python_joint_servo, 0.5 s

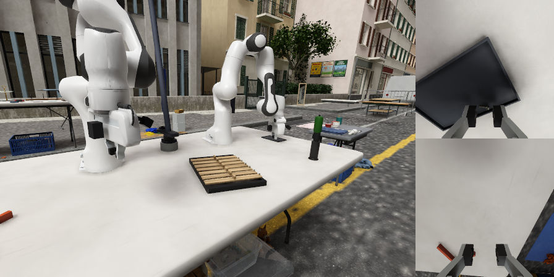R joints -36 -9 32 151 7 36 69, 482 -402 191, 0 0 -100, 99 17 0, 30. L joints -66 18 2 158 -9 4 0, 239 689 26, 0 0 -100, 82 -57 0, 21. Camera 1008 -523 355, -76 61 -25, 62 78 2
right.servo_j([-0.634, -0.151, 0.552, 2.636, 0.127, 0.635, 1.212])
right.gripper.move(0.030)
left.servo_j([-1.151, 0.311, 0.042, 2.753, -0.163, 0.078, 0.003])
left.gripper.move(0.021)

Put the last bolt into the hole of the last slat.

left.servo_j([-1.132, 0.344, 0.022, 2.747, -0.170, 0.049, 0.013])
